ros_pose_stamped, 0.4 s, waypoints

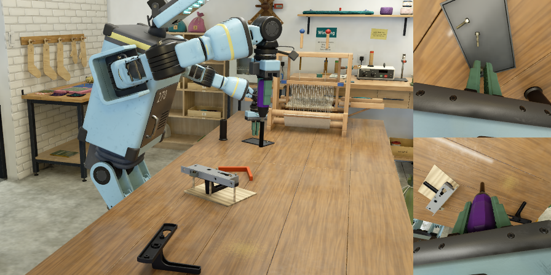R 531 -349 403, 0 0 -100, 50 -86 0, 34. L 360 708 43, -1 -3 -100, -87 -49 2, 8. Base. Camera 706 -1750 637, -24 94 -24, 97 24 1
right_pose: {position: {x: 0.5315, y: -0.3486, z: 0.4033}, orientation: {x: -0.965, y: -0.260, z: 0.000, w: 0.000}}
right_gripper: {position: 0.0335}
left_pose: {position: {x: 0.3602, y: 0.7079, z: 0.0431}, orientation: {x: 0.864, y: -0.503, z: 0.003, w: 0.013}}
left_gripper: {position: 0.0083}
base: {forward: 0.0000, left: 0.0000, turn_left: 0.000}

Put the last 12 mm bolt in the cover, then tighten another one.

right_pose: {position: {x: 0.5314, y: -0.3485, z: 0.4043}, orientation: {x: -0.965, y: -0.260, z: 0.000, w: 0.000}}
right_gripper: {position: 0.0000}
left_pose: {position: {x: 0.3638, y: 0.5568, z: 0.0829}, orientation: {x: 0.815, y: -0.560, z: 0.058, w: 0.140}}
left_gripper: {position: 0.0003}
base: {forward: 0.0000, left: 0.0002, turn_left: 0.000}
